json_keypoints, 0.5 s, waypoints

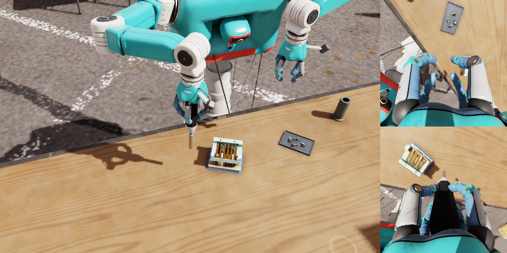R 516 -305 263, 0 0 -100, -53 -85 0, 27, tips 0 -21 123, 21 0 123, 0 20 122, -19 0 123. L 442 44 273, 2 2 -100, 96 27 2, 41, tips 0 27 123, 27 0 123, 0 -27 123, -28 0 123. Base. Camera 1153 -522 922, -65 22 -72, 31 95 1
{"right": {"points": [515.6, -304.7, 382.8, 528.3, -284.6, 262.8, 503.6, -324.5, 262.7], "thumb": [0.0, -20.5, 122.7], "index": [21.2, 0.0, 122.9], "middle": [0.0, 19.9, 122.3], "ring": [-18.7, 0.0, 122.5]}, "left": {"points": [439.9, 41.5, 392.7, 471.0, 51.9, 273.4, 412.5, 35.4, 272.2], "thumb": [0.0, 27.3, 123.2], "index": [26.8, 0.0, 123.3], "middle": [0.0, -26.9, 123.0], "ring": [-27.7, 0.0, 123.0]}, "base": [0.0, 0.0, 0.000]}

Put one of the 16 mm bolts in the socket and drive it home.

{"right": {"points": [528.9, -279.1, 385.7, 537.0, -264.5, 265.8, 521.6, -292.9, 265.7], "thumb": [0.0, 3.9, 108.1], "index": [-12.7, -3.0, 100.9], "middle": [1.0, -11.1, 102.3], "ring": [14.0, -3.0, 99.7]}, "left": {"points": [433.2, 62.0, 393.9, 464.2, 74.2, 274.6, 406.4, 54.3, 273.2], "thumb": [0.0, 27.6, 123.1], "index": [26.2, 0.0, 122.7], "middle": [0.0, -27.9, 122.4], "ring": [-28.2, 0.0, 123.2]}, "base": [15.0, -2.1, 0.029]}
